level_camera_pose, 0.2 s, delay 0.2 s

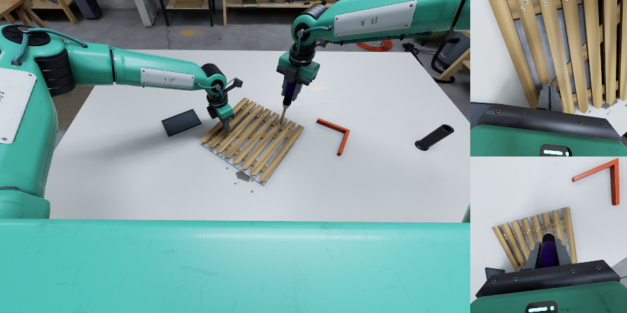R 186 430 509, 1 100 0, 76 -1 -65, 29. L -35 561 480, 16 99 -3, 48 -11 -87, 2. Base. Camera 607, 0 86 52, 100 0 0
R546608377501600500576499435029 L491640370516599497548489413002 B500500500

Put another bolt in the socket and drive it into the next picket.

R546607377501600500576500435000 L510639361541591492503490400000
